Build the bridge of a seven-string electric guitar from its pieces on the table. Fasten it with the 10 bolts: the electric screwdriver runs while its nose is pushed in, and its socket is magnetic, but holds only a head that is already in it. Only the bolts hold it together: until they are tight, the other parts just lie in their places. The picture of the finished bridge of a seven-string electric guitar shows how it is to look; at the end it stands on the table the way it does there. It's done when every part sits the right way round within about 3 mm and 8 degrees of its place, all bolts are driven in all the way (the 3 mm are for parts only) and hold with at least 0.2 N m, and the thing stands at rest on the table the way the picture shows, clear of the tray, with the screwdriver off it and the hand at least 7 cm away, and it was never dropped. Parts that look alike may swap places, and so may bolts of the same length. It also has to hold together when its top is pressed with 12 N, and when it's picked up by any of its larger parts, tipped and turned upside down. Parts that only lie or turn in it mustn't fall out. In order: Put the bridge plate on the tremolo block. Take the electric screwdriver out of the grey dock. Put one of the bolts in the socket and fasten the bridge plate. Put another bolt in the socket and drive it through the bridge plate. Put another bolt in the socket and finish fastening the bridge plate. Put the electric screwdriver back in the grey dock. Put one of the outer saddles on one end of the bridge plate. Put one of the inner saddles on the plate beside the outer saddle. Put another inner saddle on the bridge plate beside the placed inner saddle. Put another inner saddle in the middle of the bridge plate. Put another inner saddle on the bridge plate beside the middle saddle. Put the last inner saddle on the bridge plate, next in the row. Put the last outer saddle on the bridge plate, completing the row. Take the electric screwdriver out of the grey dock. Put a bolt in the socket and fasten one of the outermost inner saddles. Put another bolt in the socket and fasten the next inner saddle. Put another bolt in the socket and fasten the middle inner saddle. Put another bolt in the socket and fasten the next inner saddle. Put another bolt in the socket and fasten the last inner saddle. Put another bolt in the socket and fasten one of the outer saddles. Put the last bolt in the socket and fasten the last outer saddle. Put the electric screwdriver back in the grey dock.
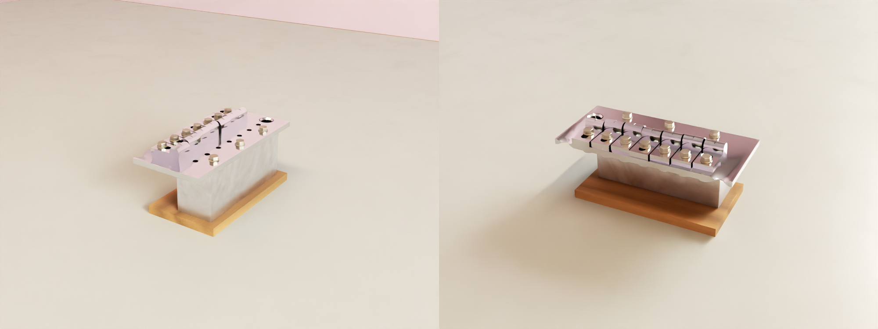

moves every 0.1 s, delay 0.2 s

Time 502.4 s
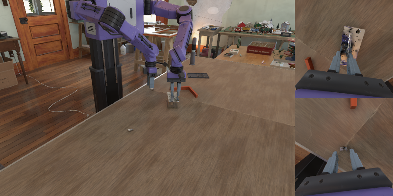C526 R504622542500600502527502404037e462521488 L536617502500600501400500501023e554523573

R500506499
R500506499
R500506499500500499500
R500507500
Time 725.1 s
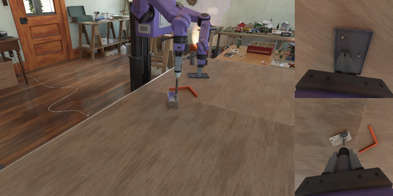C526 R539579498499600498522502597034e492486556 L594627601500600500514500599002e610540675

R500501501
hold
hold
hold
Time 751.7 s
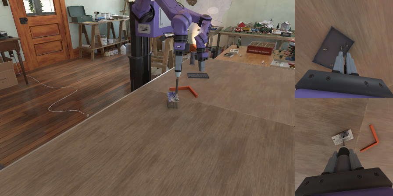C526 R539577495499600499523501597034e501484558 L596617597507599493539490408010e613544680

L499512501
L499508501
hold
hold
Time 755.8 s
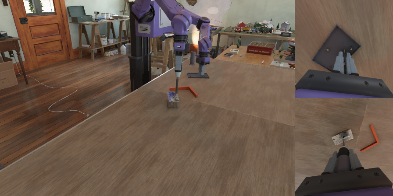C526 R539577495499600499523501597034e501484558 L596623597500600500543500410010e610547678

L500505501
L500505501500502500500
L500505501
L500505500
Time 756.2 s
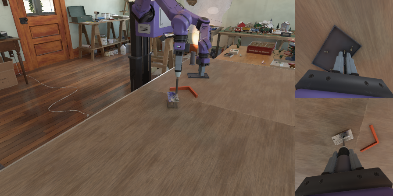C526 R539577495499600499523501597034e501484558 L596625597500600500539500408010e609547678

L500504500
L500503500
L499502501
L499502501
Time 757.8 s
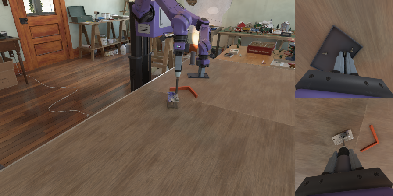C526 R539577495499600499523501597034e501484558 L596627597500600500538500407001e608549677

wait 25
R500499500
R500501500
R500502500
R501502500
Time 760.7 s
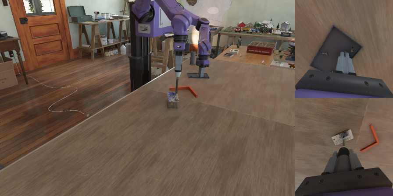C526 R539577495499600499523501597034e501484558 L596627597500600500538500407002e608549677

R501501500
R500501501
R500501501
hold
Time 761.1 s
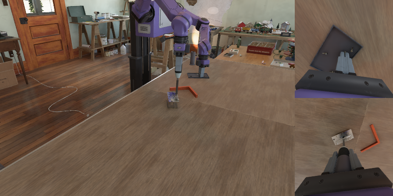C526 R539578495499600499523501597034e501484558 L596627597500600500538500407002e608549677

R500500501
R500500501
R500501501
hold
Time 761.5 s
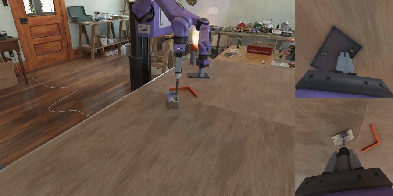C526 R539579495499600499523501597034e502485558 L596627597500600500538500407002e608549677

R500500500
R500501500
R500501500
R500501500
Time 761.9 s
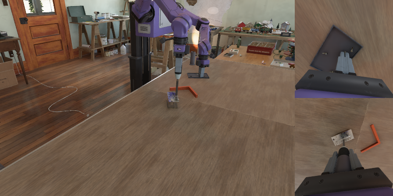C526 R539579495499600499523501597034e502485558 L596627597500600500538500407002e608549677

R500501500
R500499500
hold
hold
hold
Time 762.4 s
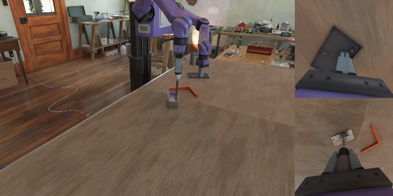C526 R539580495499600499523501597034e502485557 L596627597500600500538500407002e608549677

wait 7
R500502500
R500505500
R500508500
hold
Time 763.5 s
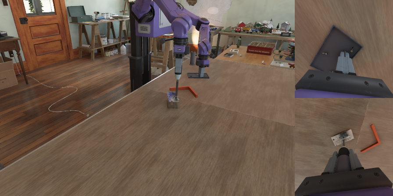C526 R539580495499600499523501597034e502486557 L596627597500600500538500407002e608549677

hold
hold
R500505500
hold
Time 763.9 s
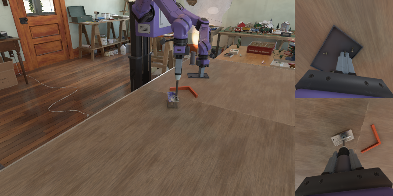C526 R539581495499600499523501597034e502486557 L596627597500600500538500407002e608549677

R500505499
R500505499
hold
R500506500
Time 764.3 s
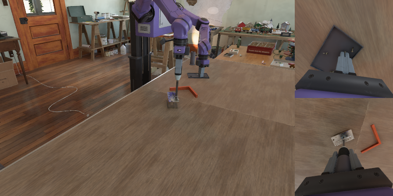C526 R539581495498600499522501597034e502486557 L596627597500600500538500407002e608549677

hold
hold
R500505499
hold
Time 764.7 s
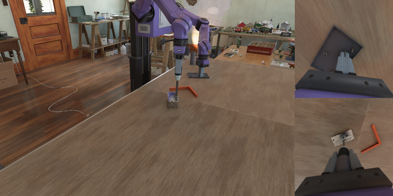C526 R539581495498600499523502597034e502486557 L596627597500600500538500407002e608549677

R500505499
hold
R500506500
hold
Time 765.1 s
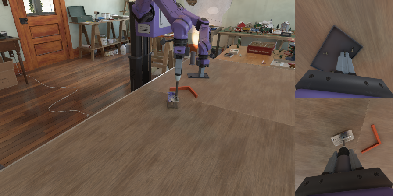C526 R539581495498600499522501597034e502486557 L596627597500600500538500407002e608549677

R500505499
hold
R500505499
hold
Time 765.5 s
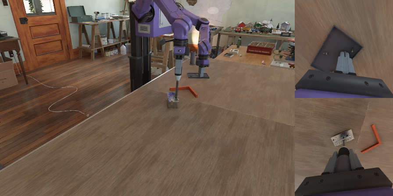C526 R539581495498600499522501597034e503486557 L596627597500600500538500407002e608549677

R500506500
hold
R500505499
hold
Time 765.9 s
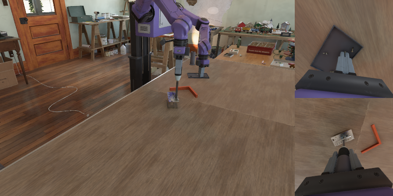C526 R539582495498600499523501597034e503486557 L596627597500600500538500407002e608549677

R500505499
hold
R500506500
hold
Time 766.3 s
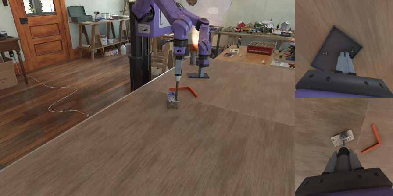C526 R539582495498600499522501597034e503487557 L596627597500600500538500407002e608549677

R500505499
hold
hold
hold
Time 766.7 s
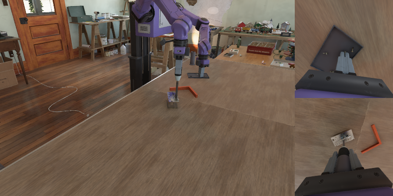C526 R539582495498600499522501597034e503487557 L596627597500600500538500407002e608549677

R500505500
hold
hold
hold
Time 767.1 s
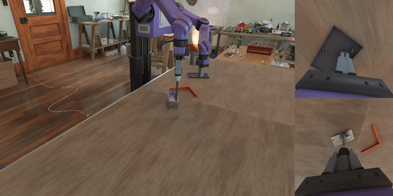C526 R539582495498600499522502598034e503487557 L596627597500600500538500407002e608549677

R500505499
hold
hold
Re507500502
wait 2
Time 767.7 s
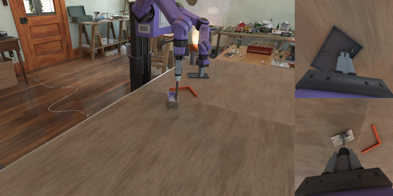C526 R539582495498600499522501597034e503487557 L596627597500600500538500407002e608549677

hold
hold
hold
hold
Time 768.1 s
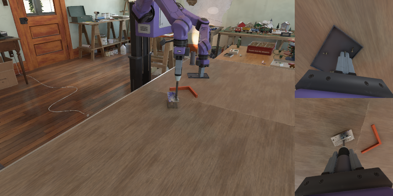C526 R539582495498600499523501597034e504486558 L596627597500600500538500407002e608549677

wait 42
R500500499 L500495499499501499500
R499489499 L501487499498503498500
R499478499 L498481499496507495500
R499469500 L493481501493511492500
R502466506 L486484503491514489500
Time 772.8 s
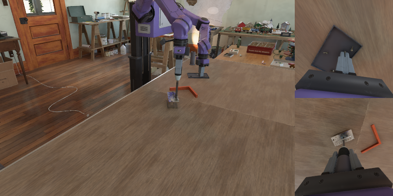C526 R539580495499600500523501597034e503485558 L596624597501600498536498407002e610546679

R505472512500500499500 L483486504490515488500
R510481519500500498500 L482488503490516488500
R514488525501500498500 L483489502490516489500
R516491529501500498500 L482489502490516489500
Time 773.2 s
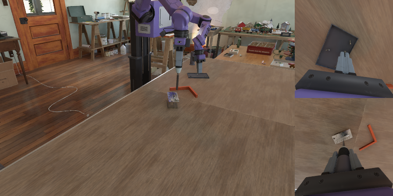C526 R540569497500600499523501597034e502479562 L591618598513598486518483403002e614542682

R517490531502500498500 L482489504489516489500
R517490532501501497500 L481488504489516488500
R516491532 L480488505489515488500
R516492532501500498500 L480488503490515488500
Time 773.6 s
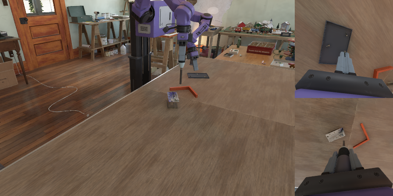C526 R545567506502600500523500597034e502474566 L585615599522593471497471404002e616540683

R516493532 L480488503490515489500
R516493532502500499500 L480489503490516489500
R516493532501500499500 L480489503490516488500
R515493531 L479488502489516488500
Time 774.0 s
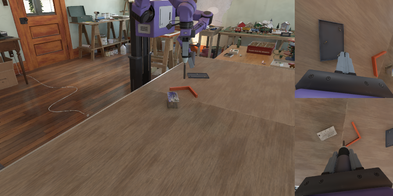C526 R551564519505600501523498597034e502467574 L576610601528583453471460413002e617536683

R516492531 L479487502489516488500
R516493531501499500500 L478486501489516488500
R517493531 L478487500490515488500
R517493531 L481487495490515488500
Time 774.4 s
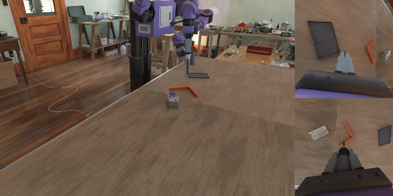C526 R557562530505600502523497597034e504464580 L569606602529571436448456427002e616532680

R516493531 L485489489490515489500
R516492531 L492491484489516489500
R515491531500500501500 L501496481489516488500
R515492531 L508499479489516488500
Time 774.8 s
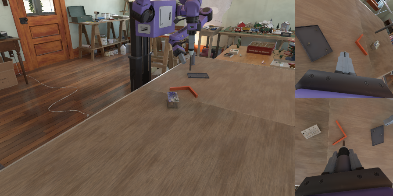C526 R563560541505600502523497597034e506461586 L562602600525558423429456444002e614530677

R515492531 L511502479490516488500
R515493530500500501500 L512502480490516489500
R515492530499500502500 L512501481490516489500
R514493530 L512500482489516488500e504503506
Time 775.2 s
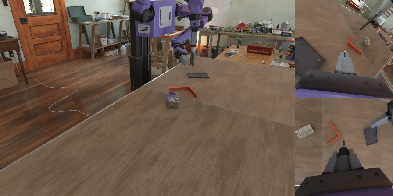C526 R568557551504600502523497597034e508459591 L564602593517546413415462463002e614530678

R514493530499500502500 L512500482489516488500
R513493527499500502500 L512500481489516488500
R512493524 L511501481490516489500
R510494520499500501500 L511501481490516489500
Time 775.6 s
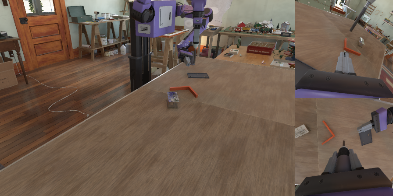C526 R573555562502600501523499597034e511457598 L569602587505532405405472486002e615532680

R507495517499500501500 L511502482490516489500
R505496514 L511502483490515489500
R504496511499500501500 L510503485490514489500
R503497508 L508502489493510492500
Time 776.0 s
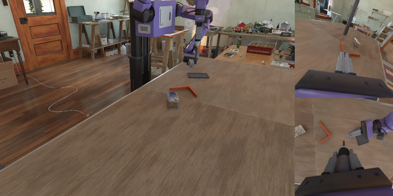C526 R577553571500600499523501597034e513457604 L574603579487519403401488511002e616536681

L504502494496506495500
hold
hold
hold
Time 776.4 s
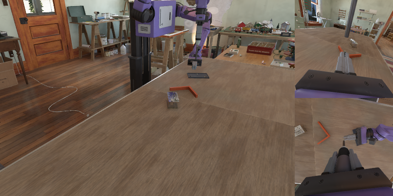C526 R579553573499600498523502597034e514457606 L576604575477513403403498523002e615538681

hold
hold
L500499500500500500509
hold
hold
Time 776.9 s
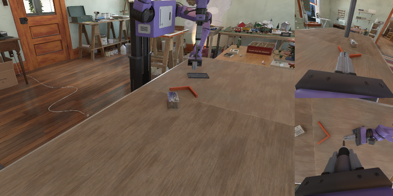C526 R579553573499600498523502597034e514457606 L576604575477512404403499523002e615538680

hold
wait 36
R500501501
R499509501
R497517501
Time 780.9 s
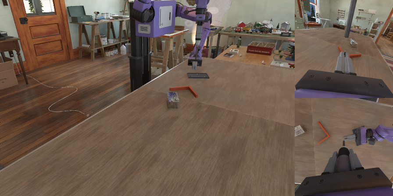C526 R579553573499600498523502597034e514457606 L576604575477512404403499523002e615538680

R496522501
R497521501
R498515501
R499508501 L500499501
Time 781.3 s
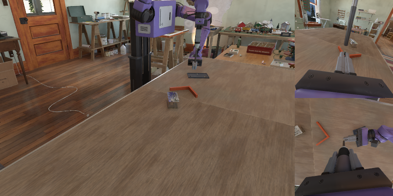C526 R578560573499600498523502597034e516458604 L576604575477512404403499523002e615538680

R500504501
R500503501
R500504501
R500505500
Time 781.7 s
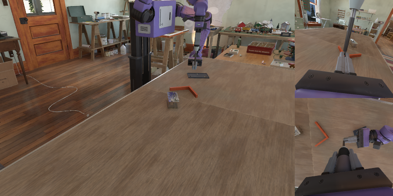C526 R578563574499600498523502597034e518459604 L576604575477513404403498523003e615538681

R499505500
R499505500
hold
hold
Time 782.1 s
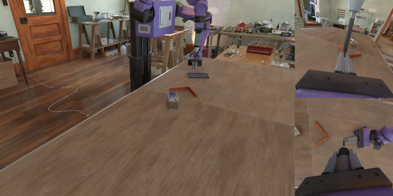C526 R578564573499600498523502597034e518459603 L576604575476513404403498524003e615538680

R500503501
R500502501
R499499501
R499496501
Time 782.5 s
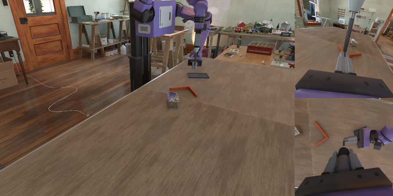C526 R578564573499600498523502597034e518459603 L576604575476513404403499524002e615538680

hold
hold
hold
hold
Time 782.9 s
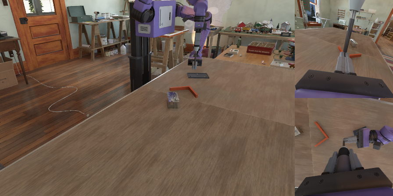C526 R577563574499600499523502597034e518459604 L576604575477513404403498523002e615538680

hold
hold
hold
hold
R500500500
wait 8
R500499500
R500496500
R500491500 L500499500499500501500
R500484500 L500499500495500502500
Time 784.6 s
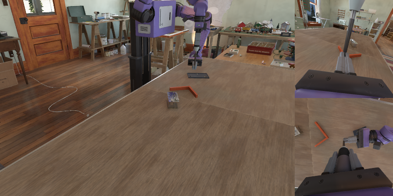C526 R577563574499600499523502597034e518459603 L576604575477512404403499523002e615538680

R502479500 L500499499491500503500
R503477500 L499499499492500502500
R504478500
R502484500
